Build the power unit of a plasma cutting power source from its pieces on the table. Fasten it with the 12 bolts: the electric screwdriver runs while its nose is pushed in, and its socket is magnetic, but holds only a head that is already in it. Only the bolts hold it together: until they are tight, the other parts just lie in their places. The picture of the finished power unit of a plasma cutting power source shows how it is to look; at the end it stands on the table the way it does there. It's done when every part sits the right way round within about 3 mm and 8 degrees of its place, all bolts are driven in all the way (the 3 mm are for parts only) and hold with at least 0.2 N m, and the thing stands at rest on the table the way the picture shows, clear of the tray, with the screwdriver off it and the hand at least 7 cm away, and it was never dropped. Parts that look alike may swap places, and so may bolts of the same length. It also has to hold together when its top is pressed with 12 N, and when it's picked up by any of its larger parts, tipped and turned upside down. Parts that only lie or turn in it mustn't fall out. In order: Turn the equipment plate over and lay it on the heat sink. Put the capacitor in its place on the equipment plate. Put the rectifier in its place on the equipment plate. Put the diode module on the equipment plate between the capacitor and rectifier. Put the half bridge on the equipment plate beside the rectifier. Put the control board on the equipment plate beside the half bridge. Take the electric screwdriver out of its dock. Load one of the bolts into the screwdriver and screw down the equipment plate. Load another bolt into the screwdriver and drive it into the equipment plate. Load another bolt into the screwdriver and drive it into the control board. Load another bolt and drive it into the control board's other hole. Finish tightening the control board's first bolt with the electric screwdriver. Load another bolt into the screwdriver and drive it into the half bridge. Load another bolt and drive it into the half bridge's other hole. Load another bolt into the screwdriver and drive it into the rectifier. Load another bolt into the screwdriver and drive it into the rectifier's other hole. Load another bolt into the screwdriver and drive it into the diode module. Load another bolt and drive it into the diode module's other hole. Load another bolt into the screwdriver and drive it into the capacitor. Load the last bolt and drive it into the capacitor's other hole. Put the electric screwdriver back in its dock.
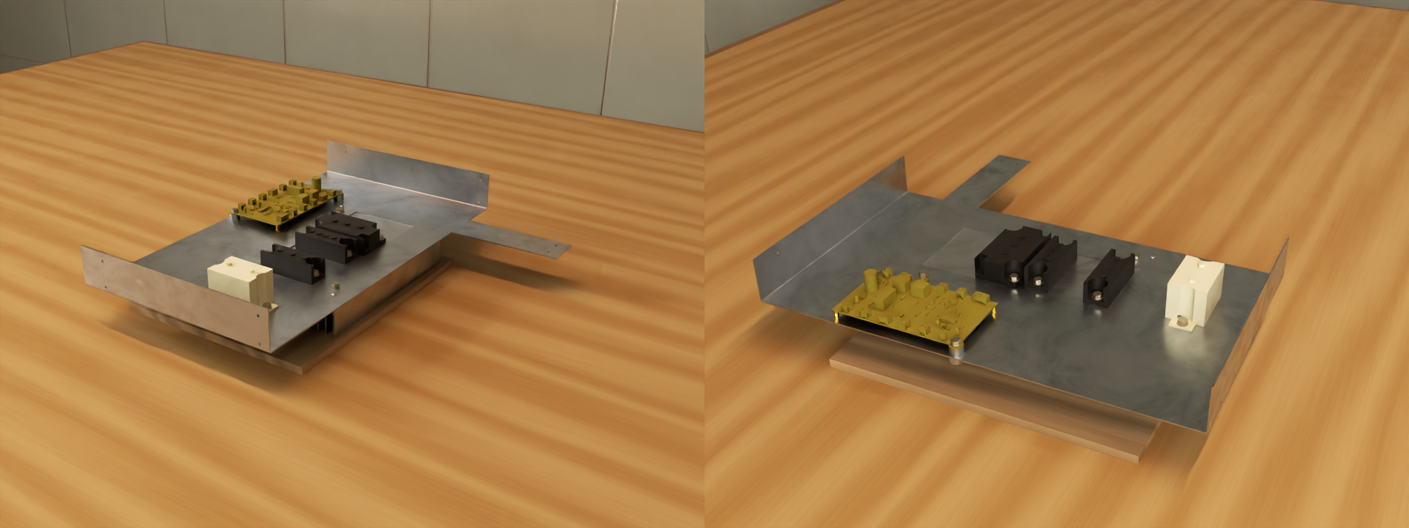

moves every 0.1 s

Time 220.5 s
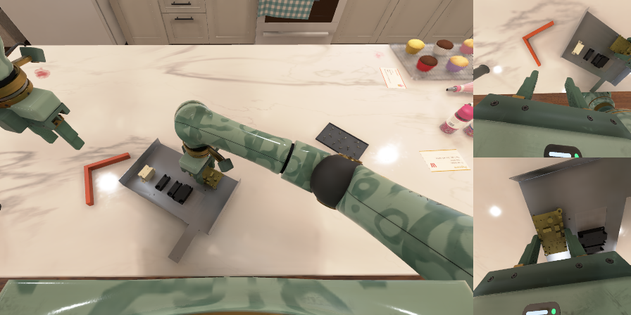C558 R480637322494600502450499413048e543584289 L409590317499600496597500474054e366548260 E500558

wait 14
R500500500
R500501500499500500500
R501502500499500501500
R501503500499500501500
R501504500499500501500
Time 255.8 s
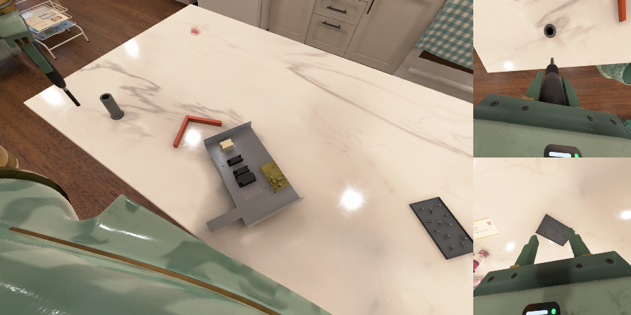C558 R628604268504600503420501560057e627556198 L378586375496600497561500421035e378533300 E528558

R527539517501528499500
R527541516501528499500
R528542515501528499500
R527541516501527499500
R524539516501524499500
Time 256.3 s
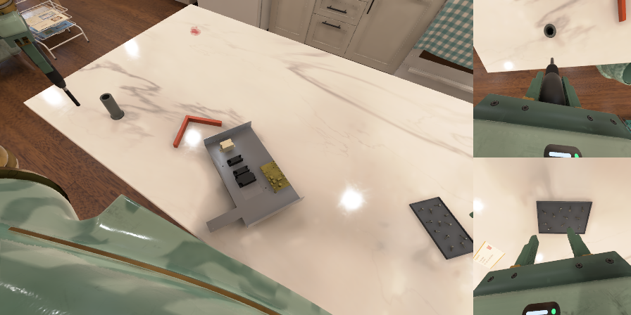C558 R642626277505600501461501592057e623566210 L378586375496600497561500421035e378533300 E528558

R518529512501517499500
R511517507501511499500
R506508503501506499500
hold
hold
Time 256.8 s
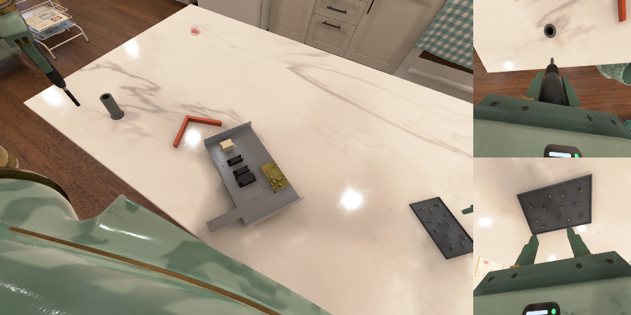C558 R647636281505600500479501598057e620570217 L378586375496600497561500421035e378533300 E528558

hold
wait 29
R500500500500500500490
R500500503500500497500
R500501506502500494476
R498503512503499489500
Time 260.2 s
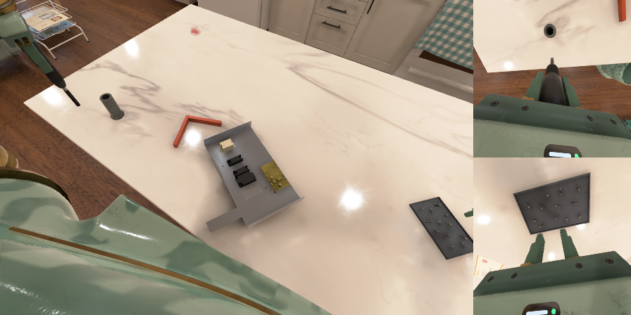C558 R647636283510599501479501598023e620570217 L378586375496600497561500421035e378533300 E528558

R497506516504499484486
R497509518504499482500
R497511517504499484500
R498512512503499489500
R500512505502499494500
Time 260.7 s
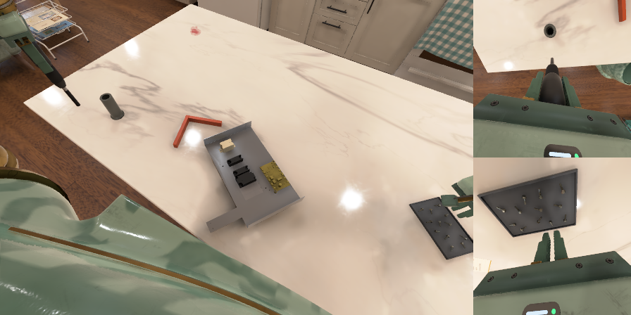C558 R645642291537593507477501597009e617575219 L378586375496600497561500421035e378533300 E528558

R500509501
R500505500
R500503499
hold
hold
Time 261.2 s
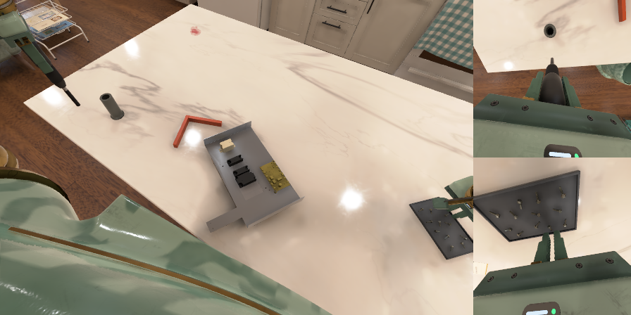C558 R645645291538592509477501597009e616576220 L378586375496600497561500421035e378533300 E528558

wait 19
R501500500
R501501500
R500502500500501499500
R500503500
R500504499
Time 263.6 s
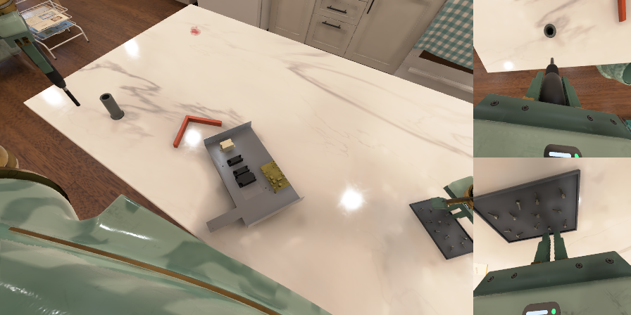C558 R645646292539592508478501597009e615577220 L378586375496600497561500421035e378533300 E528558

R500504499
R500503499
R500503500
R500502500
hold
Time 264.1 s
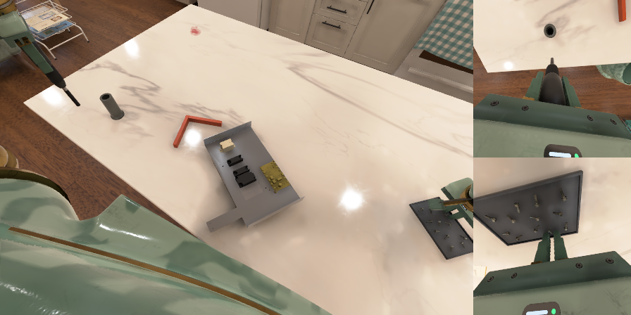C558 R645648292539592508477501597009e615577221 L378586375496600497561500421035e378533300 E528558

R500500499500500500491
hold
hold
hold
hold
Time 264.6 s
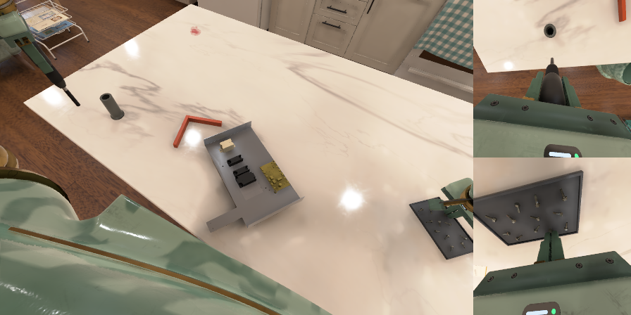C558 R645648292539592508477501597001e615577221 L378586375496600497561500421035e378533300 E528558

hold
R498500499
R496501499
R496501498
R496501498
R496501498500500500514
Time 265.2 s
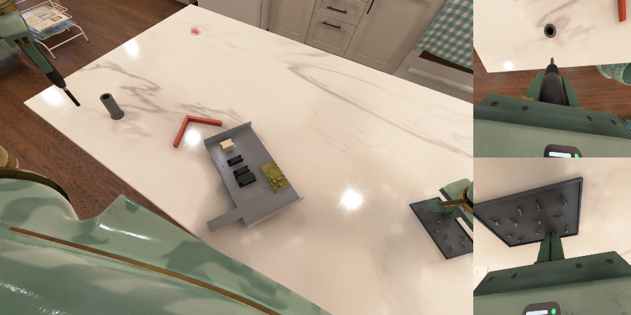C558 R644648291540591508478501597001e615578220 L378586375496600497561500421035e379533300 E528558

R498501499500500501507
hold
hold
hold
R500499500
R500498500
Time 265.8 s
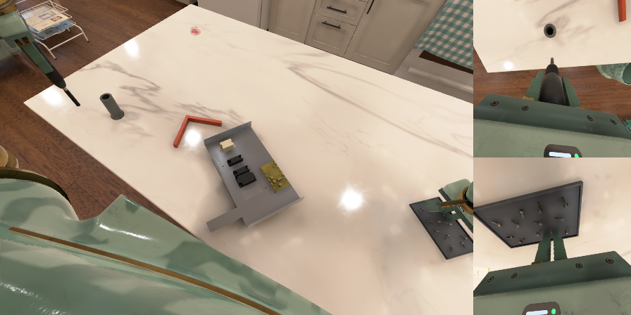C558 R643647291539592508477501597007e615578219 L378586375496600497561500421035e378533300 E528558

R500496500500500503500
R500494500499500507500
R501494500497500511500
R501496500496500514500
R500497500496500513500
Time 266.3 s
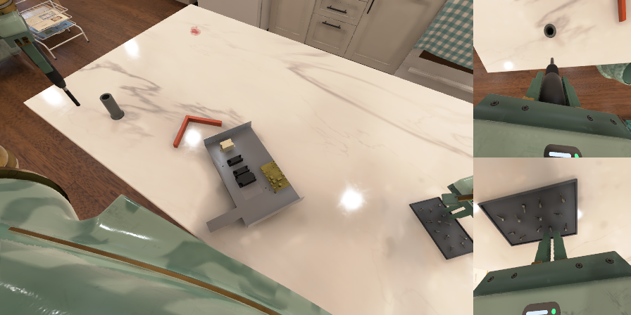C558 R643645291522598504477501597007e615575223 L378586375496600497561500421035e378533300 E528558

R499498499498500510500
R499499499499500506500
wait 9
R500499500
hold
hold
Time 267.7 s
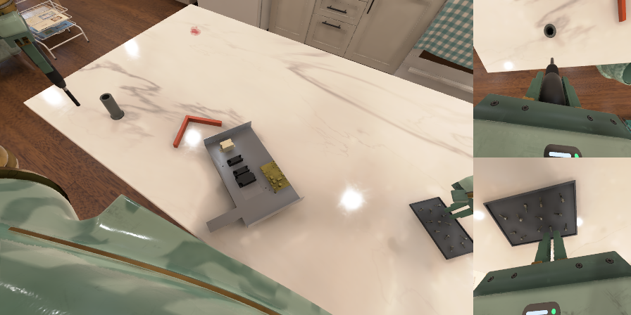C558 R643645291515599502477501597007e615575226 L378586375496600497561500421035e378533300 E528558

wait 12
R500500499
R500501499
R501502500500501500500
R500504500
R500504500500501500500
R500504499
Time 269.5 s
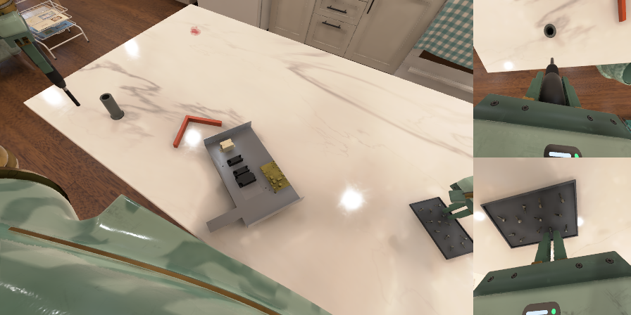C558 R643646291515599502479501598007e614575226 L378586375496600497561500421035e378533300 E528558

R500503499
R499503499
R500503500
R500502500
R500501500
